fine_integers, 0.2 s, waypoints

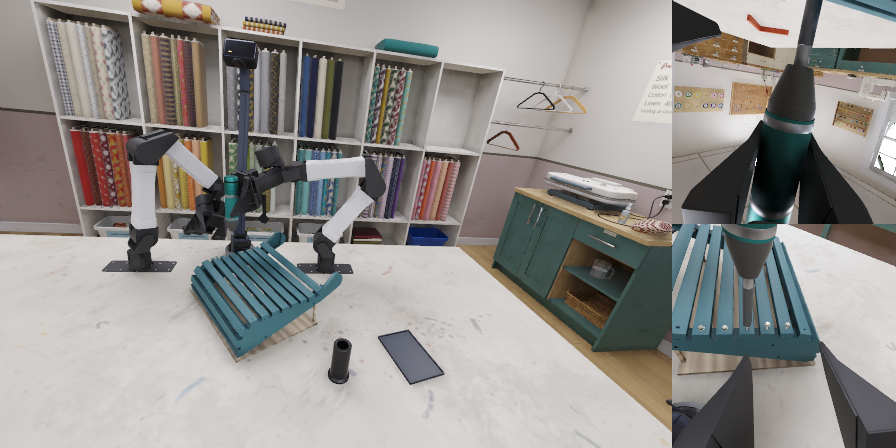R 89 -63 143, 88 25 -41, 42 -83 38, 62. L 141 -8 230, 63 -74 -25, 77 64 2, 37. Camera 990 135 556, -91 18 -37, 15 98 11
8917,-6302,14307,24098,8967,16626,6238,14094,-791,23022,8024,16855,-5898,3743

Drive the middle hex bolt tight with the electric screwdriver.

8918,-6302,14307,24097,8957,16621,6178,14096,-781,23023,8024,16856,-5900,2743
